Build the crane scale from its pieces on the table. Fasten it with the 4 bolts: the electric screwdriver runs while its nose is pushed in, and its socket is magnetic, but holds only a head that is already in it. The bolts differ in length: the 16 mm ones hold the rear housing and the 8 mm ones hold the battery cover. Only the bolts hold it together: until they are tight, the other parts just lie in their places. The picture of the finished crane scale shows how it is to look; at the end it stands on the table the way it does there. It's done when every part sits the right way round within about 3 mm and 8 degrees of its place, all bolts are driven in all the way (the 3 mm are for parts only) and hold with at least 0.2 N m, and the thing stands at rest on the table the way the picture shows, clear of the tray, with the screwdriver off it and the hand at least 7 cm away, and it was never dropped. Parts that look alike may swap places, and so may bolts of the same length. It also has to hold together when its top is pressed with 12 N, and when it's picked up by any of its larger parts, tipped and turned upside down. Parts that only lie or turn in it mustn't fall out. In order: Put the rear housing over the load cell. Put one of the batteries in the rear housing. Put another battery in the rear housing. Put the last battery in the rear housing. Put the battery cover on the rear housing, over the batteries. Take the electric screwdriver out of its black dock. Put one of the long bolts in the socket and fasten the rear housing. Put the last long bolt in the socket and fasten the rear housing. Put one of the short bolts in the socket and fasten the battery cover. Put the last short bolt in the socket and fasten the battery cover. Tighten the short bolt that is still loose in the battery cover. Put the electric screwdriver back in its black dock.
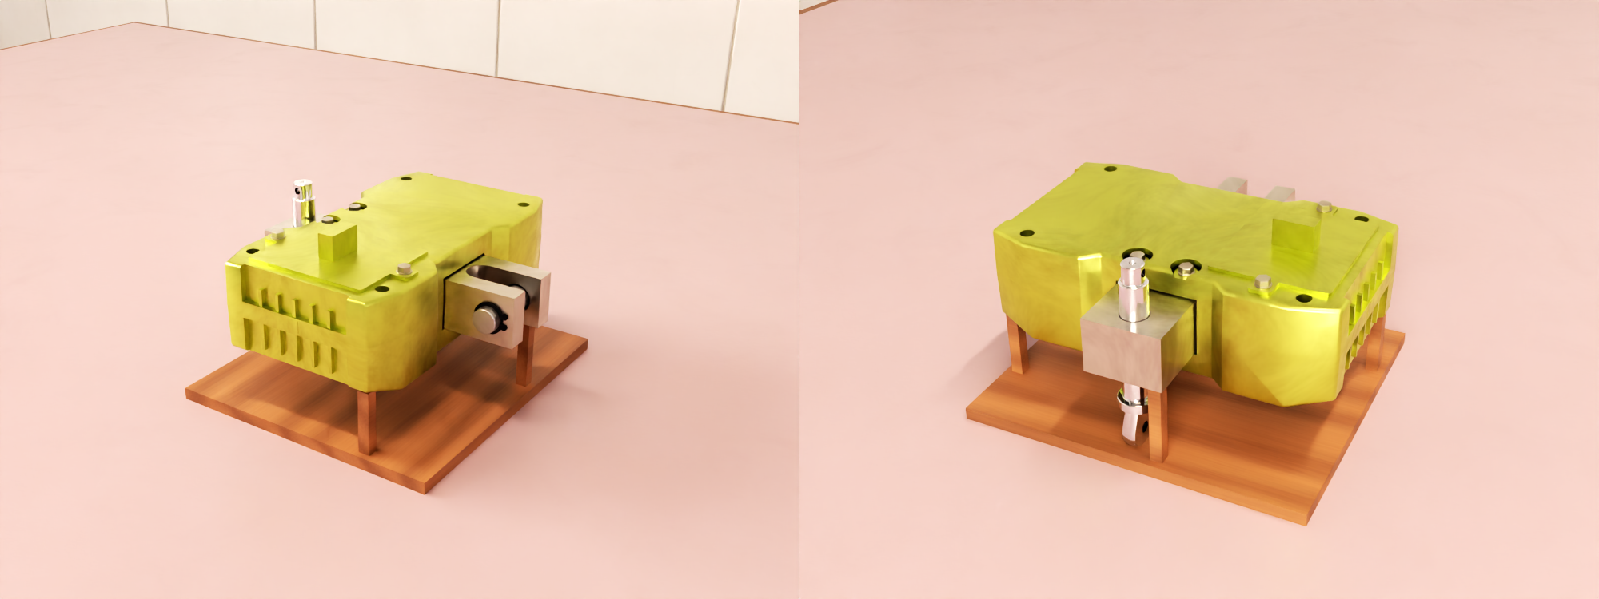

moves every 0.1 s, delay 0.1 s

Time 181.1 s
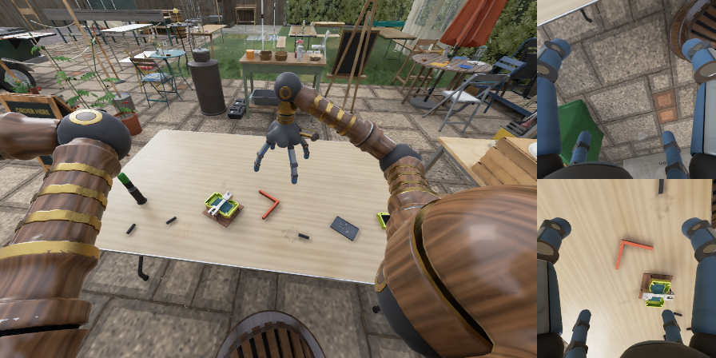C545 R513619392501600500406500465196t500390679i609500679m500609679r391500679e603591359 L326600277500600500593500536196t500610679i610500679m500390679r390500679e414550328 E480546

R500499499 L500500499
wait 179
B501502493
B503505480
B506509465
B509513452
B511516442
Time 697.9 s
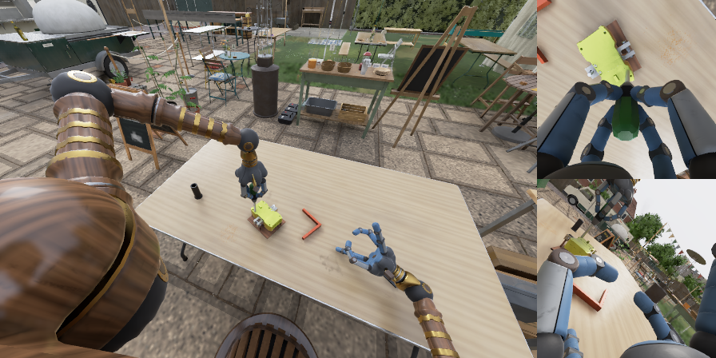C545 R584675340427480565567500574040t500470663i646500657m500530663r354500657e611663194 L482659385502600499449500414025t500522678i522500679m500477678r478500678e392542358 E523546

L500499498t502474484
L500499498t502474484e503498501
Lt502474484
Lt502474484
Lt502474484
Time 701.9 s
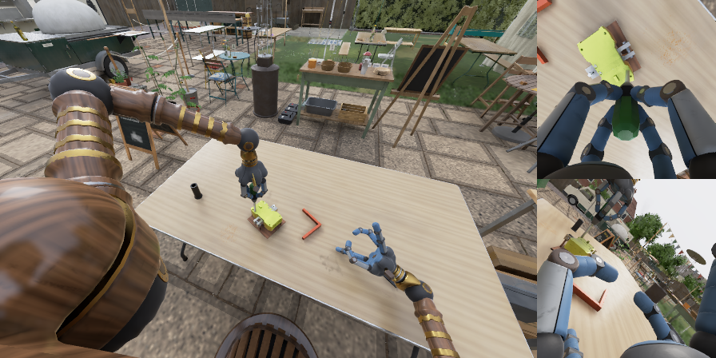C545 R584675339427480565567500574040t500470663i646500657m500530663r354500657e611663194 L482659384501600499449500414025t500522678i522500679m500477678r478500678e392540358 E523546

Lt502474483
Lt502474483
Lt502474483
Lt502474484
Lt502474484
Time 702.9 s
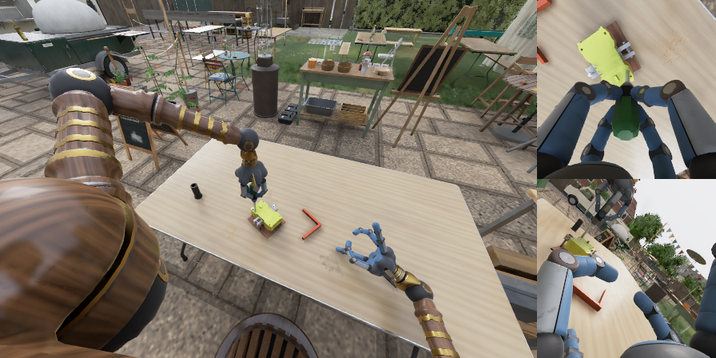C545 R584675339427480565567500574040t500470663i646500657m500530663r354500657e611663194 L482659384501600499449500414025t500522678i522500679m500477678r478500678e392541358 E523546

L499503498t502474484
L500503498t502474484
L500504499t502474484
Lt502474484
Lt502474484
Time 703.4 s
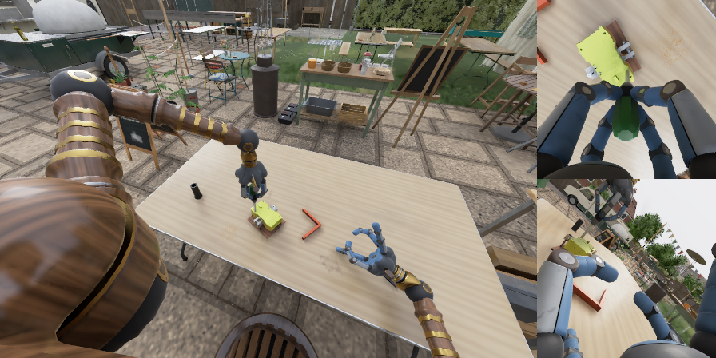C545 R584675340427480565567500574040t500470663i646500657m500530663r354500657e611663194 L482660385502600500449500414025t500522678i522500679m500477678r478500678e392541358 E523546

Lt502474484
Lt502474484
Lt502474484
Lt502474484
Lt502474484
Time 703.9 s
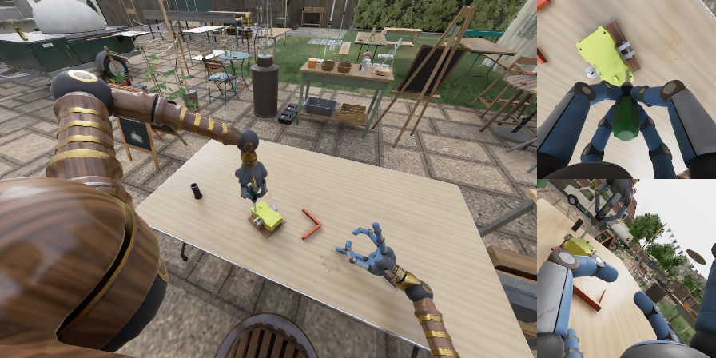C545 R584675340427480565567500574040t500470663i646500657m500530663r354500657e611663194 L482660385501600499449500414025t500522678i522500679m500477678r478500678e392541358 E523546

Lt502474484
Lt502474484
Lt502474484
Lt502474484
Lt502474483i465507476m508539472r541493471
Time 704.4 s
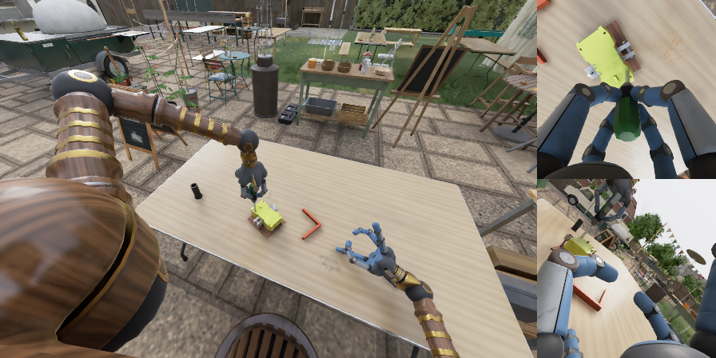C545 R584675340427480565567500574040t500470663i646500657m500530663r354500657e611663194 L482660385501600499450500414025t500522678i519496678m493478678r476505679e392541358 E523546

Lt502474483i467509476m511539472r542491470
Lt502474483i466507476
Lt502474483i465505476r541495471
Lt502474484i464503476m502539472
Lt502474483r539498472
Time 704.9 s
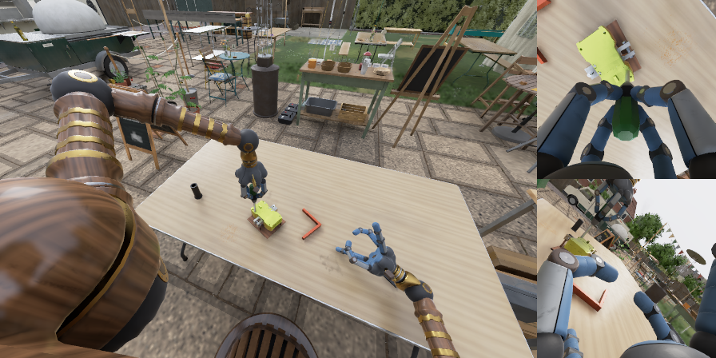C545 R584675340427480565567500574040t500470663i646500657m500530663r354500657e611663194 L482660385502600499449500414025t500522678i522501679m500477678r478500678e392542358 E523546

Lt502474483i463501475m499539472
Lt502474483
Lt502474483
L499502499t502474483
Lt502474483
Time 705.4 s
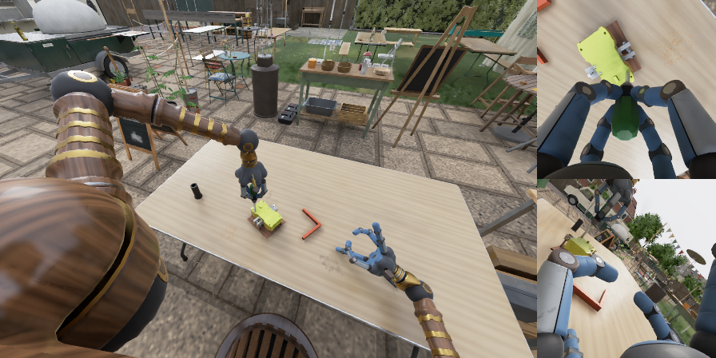C545 R584675340427480565567500574040t500470663i646500657m500530663r354500657e611663194 L482660385502600499449500414025t500522678i522501679m501477678r478499678e392542358 E523546

Lt502474483
Lt502474483
Lt502474484i463500475r538499473
Lt502474484
Lt502474484m498539472
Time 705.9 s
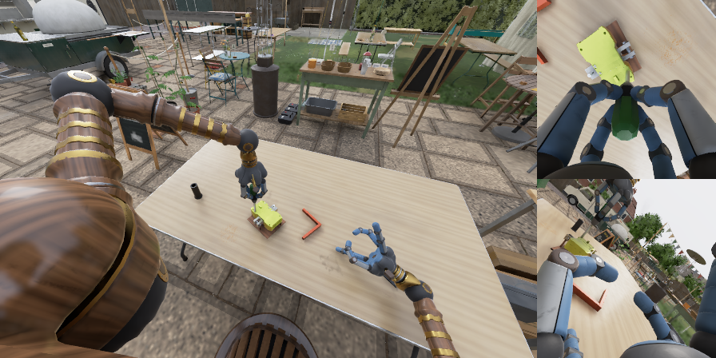C545 R584675340427480565567500574040t500470663i646500657m500530663r354500657e611663194 L482660385502600499449500414025t500522678i522501679m501477678r478499678e392542358 E523546

Lt502474484
Lt502474484
Lt502474483
Lt502474483
Lt502474483
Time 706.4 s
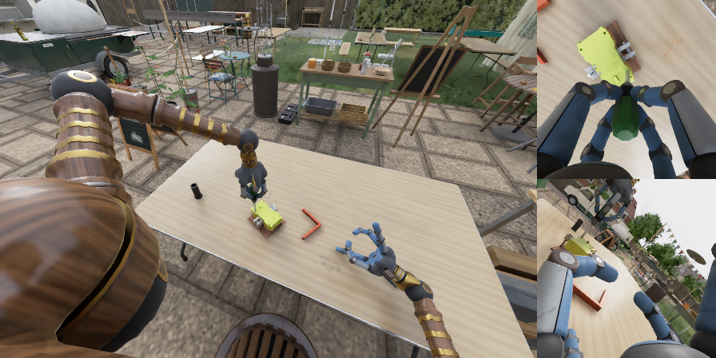C545 R584675340427480565567500574040t500470663i646500657m500530663r354500657e611663194 L482660385502600499449500414025t500522678i522500679m500477678r478500678e392542358 E523546

Lt502474484
Lt502474484
Lt502474484r538499473
Lt502474483
Lt502474483
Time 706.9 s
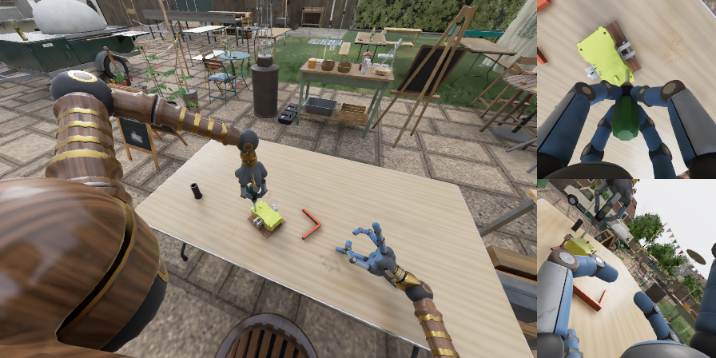C545 R584675340427480565567500574040t500470663i646500657m500530663r354500657e611663194 L482660385502600499449500414025t500522678i522500679m500477678r478500678e392542358 E523546

Lt502474483
Lt502474483
Lt502474483
Lt502474483
Lt502474483
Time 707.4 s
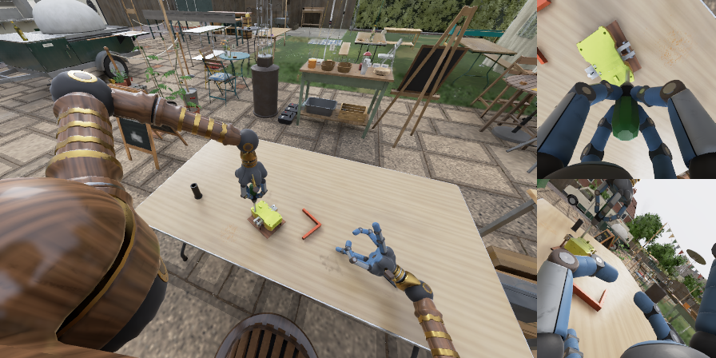C545 R584675340427480565567500574040t500470663i646500657m500530663r354500657e611663194 L482660385502600499449500414025t500522678i522500679m500477678r478500678e392542358 E523546

Lt502474483
Lt502474484
Lt502474484
Lt502474483
Lt502474483i463501475
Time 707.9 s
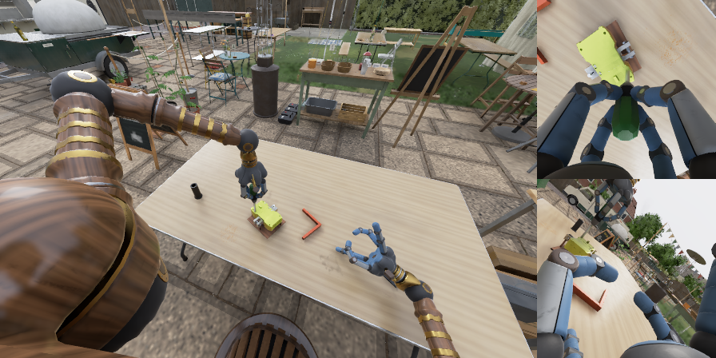C545 R584675340427480565567500574040t500470663i646500657m500530663r354500657e611663194 L482660385502600499449500414025t500522678i522500679m500477678r478500678e392542358 E523546

Lt502474483
Lt502474483
Lt502474483
Lt502474483
Lt502474483
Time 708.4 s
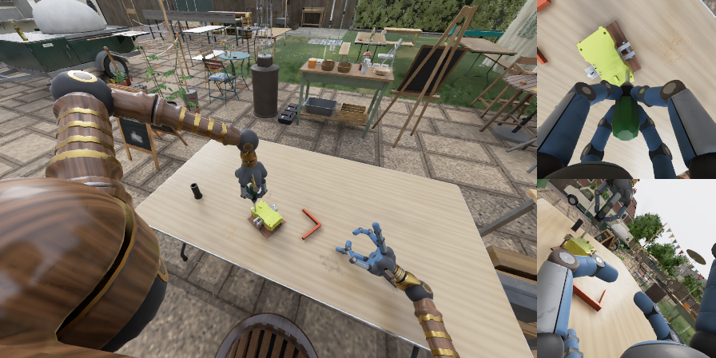C545 R584675340427480565567500574040t500470663i646500657m500530663r354500657e611663194 L482660385502600499449500414025t500522678i522500679m500477678r478500678e392542358 E523546

Lt502474483
Lt502474483
Lt502474483
Lt502474483
Lt502474483
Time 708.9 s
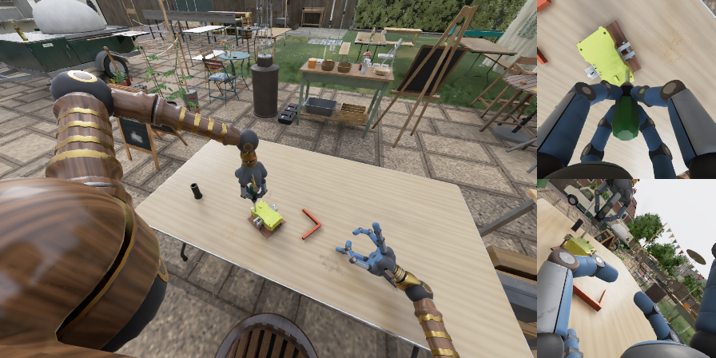C545 R584675340427480565567500574040t500470663i646500657m500530663r354500657e611663194 L482660385502600499449500414025t500522678i522500679m500477678r478500678e392542358 E523546

Lt502474483
Lt502474483
Lt502474483
Lt502474483i462500474
Lt502474483
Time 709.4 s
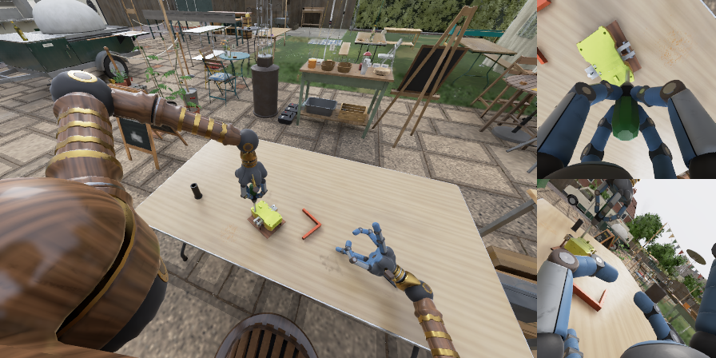C545 R584675340427480565567500574040t500470663i646500657m500530663r354500657e611663194 L482660385502600499449500414025t500522678i522500679m500477678r478500678e392542358 E523546

Lt502474483
Lt502474483
Lt502474483
Lt502474483
Lt502474483
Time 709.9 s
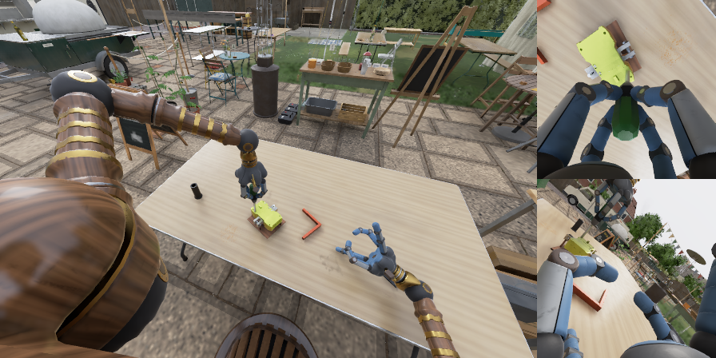C545 R584675340427480565567500574040t500470663i646500657m500530663r354500657e611663194 L482660385502600499449500414025t500522678i522500679m500477678r478500678e392542358 E523546

Lt502474483
Lt502474483
Lt502474483
Lt502474483
Lt502474483
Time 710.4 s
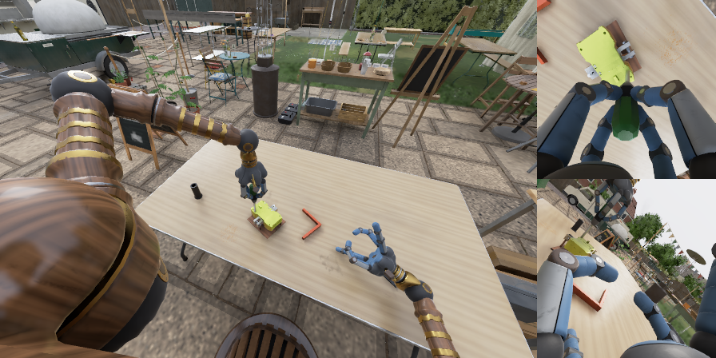C545 R584675340427480565567500574040t500470663i646500657m500530663r354500657e611663194 L482660385502600499449500414025t500522678i522500679m500477678r478500678e392542358 E523546

Lt502474483
Lt502474483i462501474
Lt502474483
L499500499t502474483r538499474
L499497499t502474483
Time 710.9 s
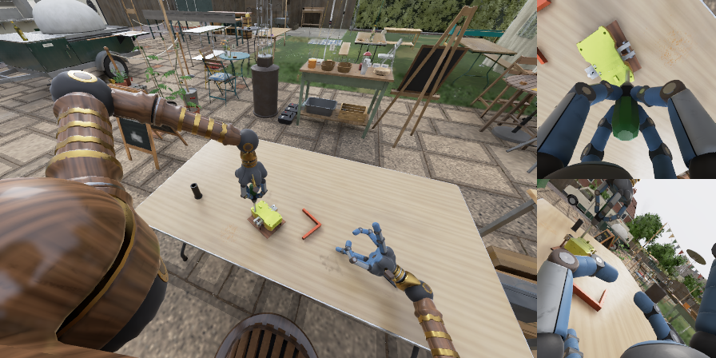C545 R584675340427480565567500574040t500470663i646500657m500530663r354500657e611663194 L482660385502600499449500414025t500522678i522500679m500477678r478500678e392542358 E523546

L499495499t502474484
L500493499t502474483i461501473r538499473
L501490500t502474483
L502488501t502474483
L508489507t502474483e510496505
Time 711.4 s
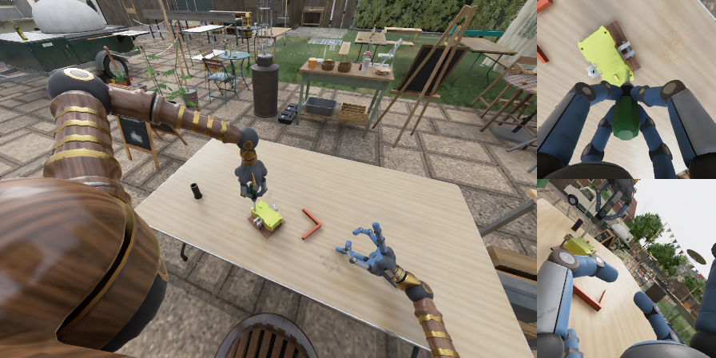C545 R584675339427480565567500574040t500470663i646500657m500530663r354500657e611663194 L482657384502600499449500414025t500522678i522500679m499477678r478500678e392540357 E523546

L516492514t502474483
L523496519501500500500t502474483
L526499521t502474483r538498473e525508515
L520500517t502474483
L512501510t502474483
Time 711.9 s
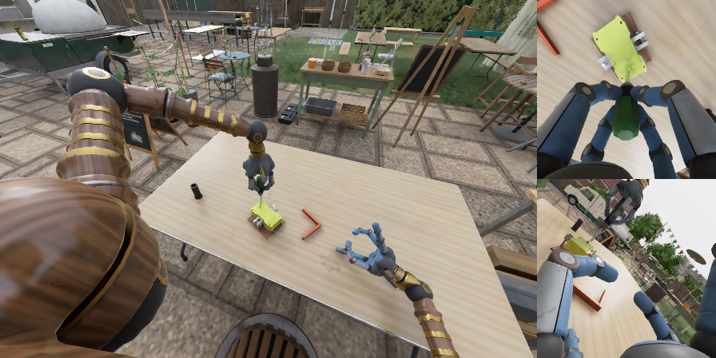C545 R584675339427480565567500574040t500470663i646500657m500530663r354500657e611663194 L491655393502600500449501414025t500522678i522500679m499477678r478500678e400541362 E523546

L504501503t502474483
L501499500t502474483
Lt502474483
Lt502474483
Lt502474483
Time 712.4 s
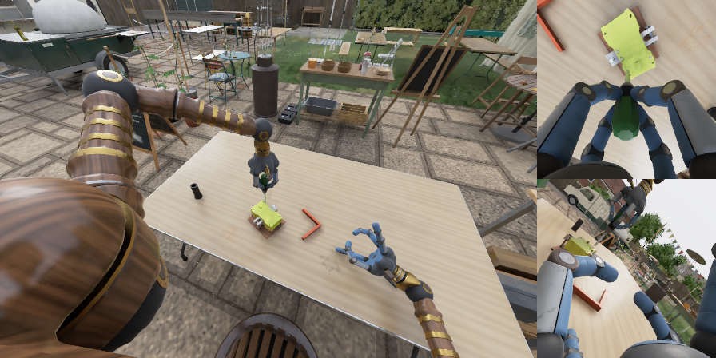C545 R584675339427480565567500574040t500470663i646500657m500530663r354500657e611663194 L495656396502600500449501414025t500522678i522500679m499477678r478500678e403543364 E523546

Lt502474483
Lt502474483
Lt502474483m500539472
Lt502474483
Lt502474483i461502473
Lt502474483
Lt502474483
Lt502474483
Lt502474483
Lt502474483
Lt502474483
Lt502474483
Lt502474483
Lt502474483
Lt502474483
Lt502474483
Lt502474483
Lt502474483
Lt502474483
Lt502474483
Lt502474483
L500500499t502474483
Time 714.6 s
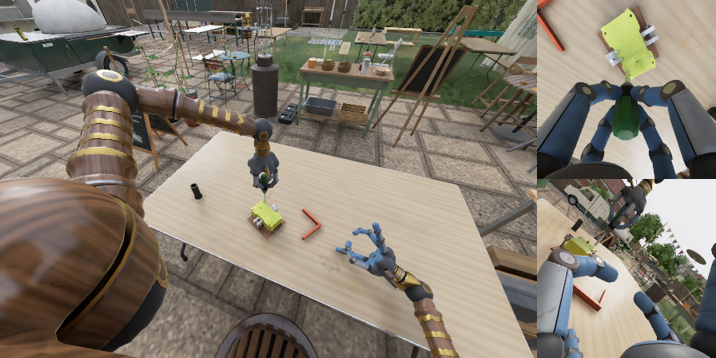C545 R584675339427480565567500574040t500470663i646500657m500530663r354500657e611663194 L494656396502600500449501414025t500522678i522500679m500477678r478500678e403543364 E523546

L500502500t502474483
L500502499t502474483
L501502498t502474483
L501502498t502474483
L500501499t502474483
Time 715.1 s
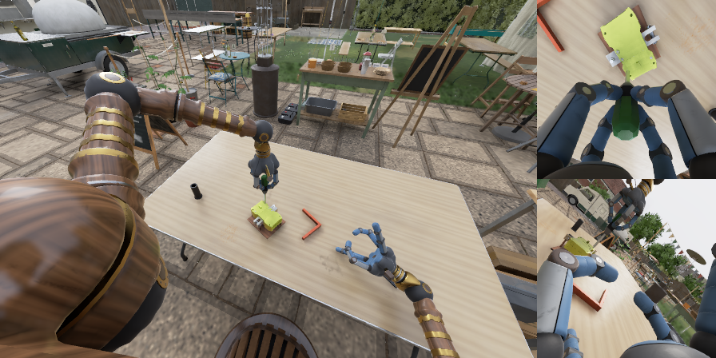C545 R584675339427480565567500574040t500470663i646500657m500530663r354500657e611663194 L495658396502600500449501414025t500522678i522500679m500477678r478500678e403544364 E523546

L499501499t502474483
L499502499t502474483
L500503499t502474483m500539472e503502502
L500504499t502474483
L500504499t502474483
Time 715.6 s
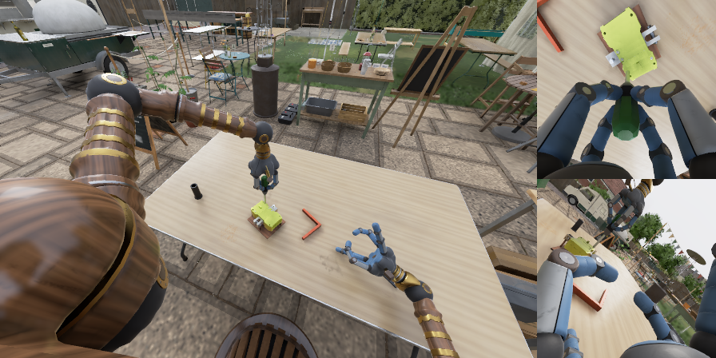C545 R584675339427480565567500574040t500470663i646500657m500530663r354500657e611663194 L495659397502600500449501414025t500522678i522500679m500477678r478500678e404545365 E523546

L500504498t502474483
Lt502474483
L500502499t502474483
Lt502474483
L499503499t502474483
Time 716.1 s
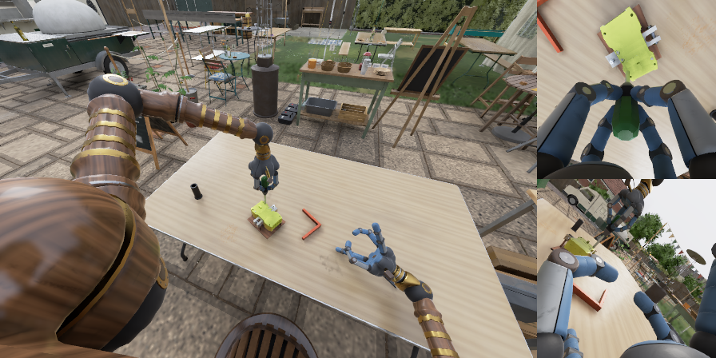C545 R584675339427480565567500574040t500470663i646500657m500530663r354500657e611663194 L495660396502600500449501414025t500522678i522500679m500477678r478500678e404546365 E523546

Lt502474483
Lt502474483
L500503499t502474483
Lt502474483
Lt502474483
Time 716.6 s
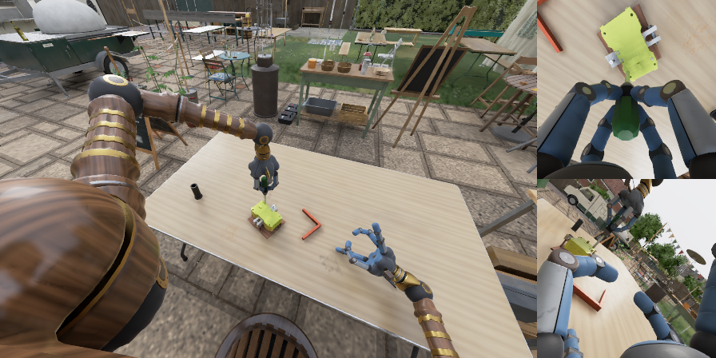C545 R584675340427480565567500574040t500470663i646500657m500530663r354500657e611663194 L495660396502600500449501414025t500522678i522500679m500477678r478500678e404546365 E523546

Lt502474483
Lt502474483
L499502500t502474483
Lt502474483
Lt502474483
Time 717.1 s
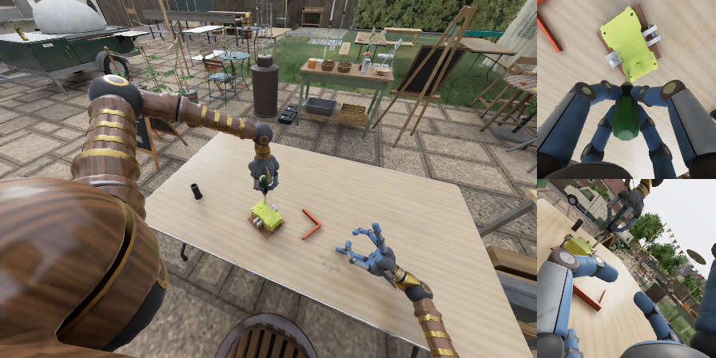C545 R584675340427480565567500574040t500470663i646500657m500530663r354500657e611663194 L495660397502600500449501414025t500522678i522500679m499477678r478501678e404546365 E523546

Lt502474483i462505473m505539472r539494473
Lt501474483i465509473m510539472r540491472
Lt501474483i465508474
Lt501474483i464506474
Lt501474483i462503474r538496474
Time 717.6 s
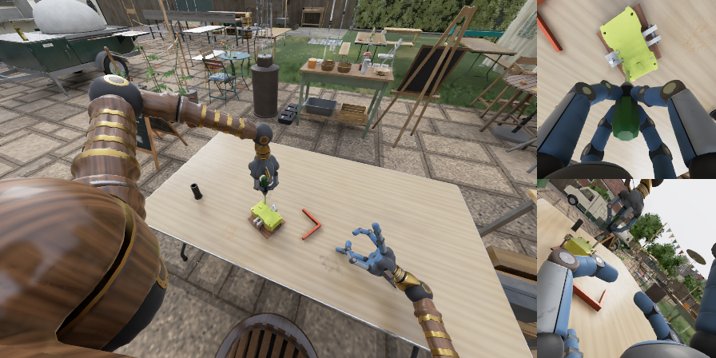C545 R584675340427480565567500574040t500470663i646500657m500530663r354500657e611663194 L495660397502600500449501414025t500522678i522501679m501477678r478499678e404546365 E523546

Lt502474483m500539472r537498474
Lt502474483
Lt502474483i461501473m499539472
Lt502474483
Lt502474483m498539472r537499474
Lt502474483
Lt502474483
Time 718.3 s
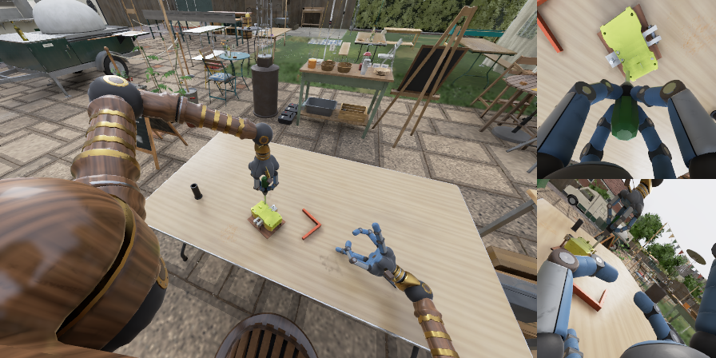C545 R584675340427480565567500574040t500470663i646500657m500530663r354500657e611663194 L495660397502600500449501414025t500522678i522501679m502477678r479499678e404546365 E523546

Lt502474483i461501473
Lt502474483
Lt502474483r537499474
Lt502474483i461500473
Lt502474483
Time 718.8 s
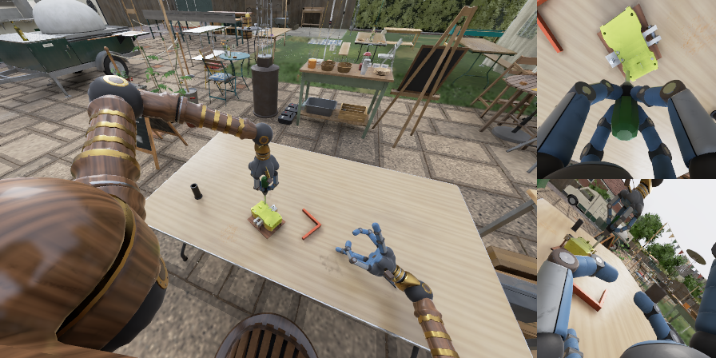C545 R584675340427480565567500574040t500470663i646500657m500530663r354500657e611663194 L495660397502600500449501414025t500522678i522501679m501477678r478499678e404546365 E523546

Lt502474483
Lt502474483r537499474
Lt502474483
Lt502474484m498539472r537500475
Lt502474484
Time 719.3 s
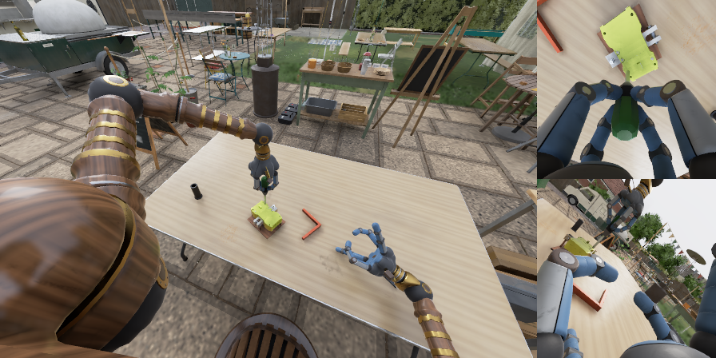C545 R584675340427480565567500574040t500470663i646500657m500530663r354500657e611663194 L495660397502600500449501414025t500522678i522501679m501477678r478499678e404546365 E523546

Lt502474483
Lt502474483i461501472r537499474
Lt502474483
Lt502474483
Lt502474483i461501473
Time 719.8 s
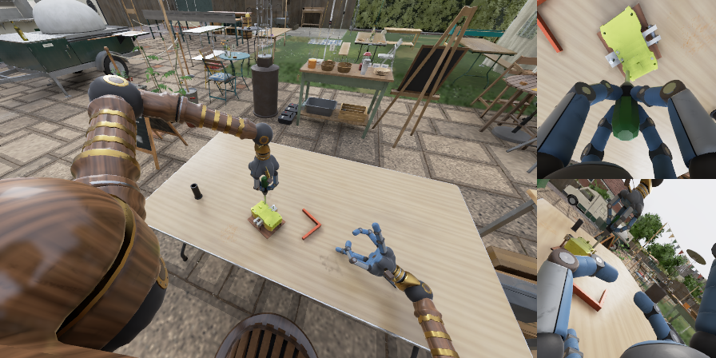C545 R584675340427480565567500574040t500470663i646500657m500530663r354500657e611663194 L495660397502600500449501414025t500522678i522500679m500477678r478500678e404546365 E523546

Lt502474483
Lt502474483
Lt502474483
Lt502474483
Lt502474483
Lt502474483
Lt502474483m500539472
Lt502474483
Lt502474483
Lt502474483
Lt502474483
Lt502474483
Lt502474483
Lt502474483
Lt502474483
Lt502474483
Lt502474483
Lt502474483
Lt502474483
Lt502474483
Lt502474483
Lt502474483
Lt502474483
Lt502474483
Lt502474483
Lt502474483
Lt502474483
Lt502474483
Lt502474483
Lt502474483
Lt502474483
Lt502474483
Lt502474483
Lt502474483
Lt502474483
Lt502474483
Lt502474483
Lt502474483
Lt502474483
Lt502474483
L500500499t502474483
L500496498t502474483
L500494498t502474483
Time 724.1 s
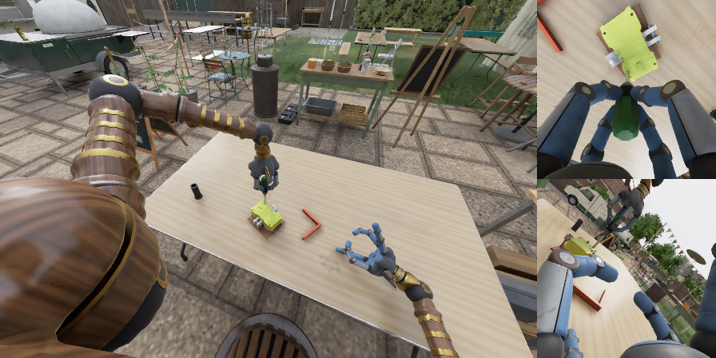C545 R584675339427480565567500574040t500470663i646500657m500530663r354500657e611663194 L495660397502600500449501414025t500522678i522500679m500477678r478500678e404546365 E523546

L500492499t502474483i461501472
L500489499t502474483
L499490498t502474483
L494493500500498500500t502474483e498495498
L488494503500497500500t502474483
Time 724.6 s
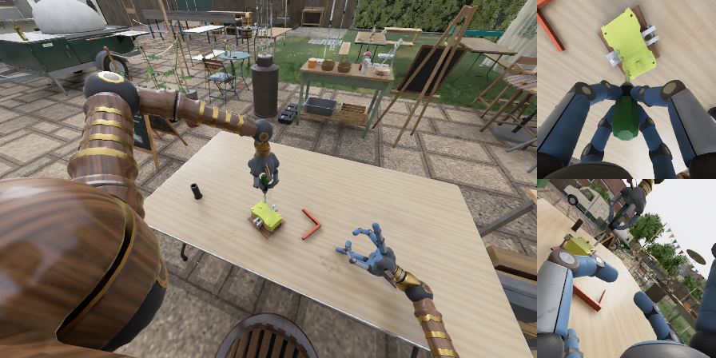C545 R584675339427480565567500574040t500470663i646500657m500530663r354500657e611663194 L494656396502600500449501414025t500522678i522500679m500477678r478500678e403544364 E523546

L477495506500494500500t502474483
L465495508500491500500t502474483e478497488
L456495511500489500500t502474483e473495484
L452494512500488500500t502474483
L450495513500487500500t502474483e472496481
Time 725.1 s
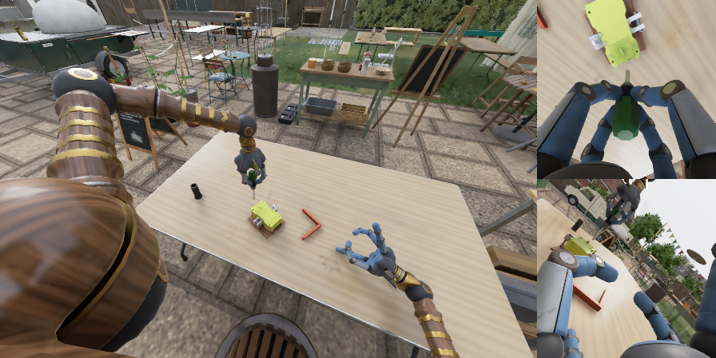C545 R584675339427480565567500574040t500470663i646500657m500530663r354500657e611663194 L478654401502600501463501407025t500522678i522500679m500477678r478500678e393541358 E523546

L450496514500487500500t502474483
L451496514500488500500t502474483e476498482
L451495513500488500500t502474483
L451495513501487501500t502474483e480497483
L452496513501487501500t502474483e483498484
